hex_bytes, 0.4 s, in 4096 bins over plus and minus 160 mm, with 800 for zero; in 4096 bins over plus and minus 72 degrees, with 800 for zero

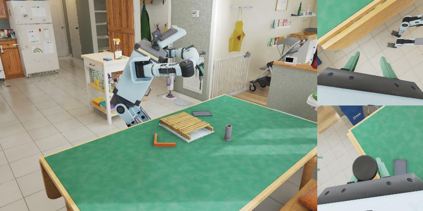R 354 506 2009, 49 86 17, 31 1 -95, 36. L 323 624 2315, 2 94 -34, -99 6 12, 60. Base. Camera 804, 0 37 93, 100 0 0

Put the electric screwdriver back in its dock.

800800800800800800C2980080080080080080074E81282081D
